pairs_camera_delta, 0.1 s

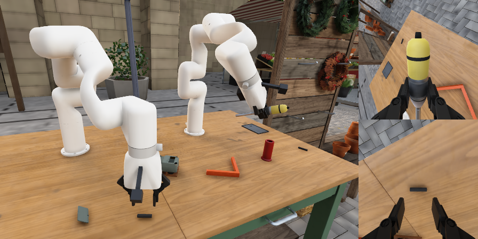R -102 227 579, -3 94 34, -100 -3 -1, 54. L 323 -36 766, 54 66 52, -34 74 -58, 31. Camera 480, 3 -94 -33

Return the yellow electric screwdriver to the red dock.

R: position x=+0 y=+0 z=+0 | L: position x=+28 y=+4 z=+26 rotation rx=-3.0 ry=-4.2 rz=-21.5 grip=-31
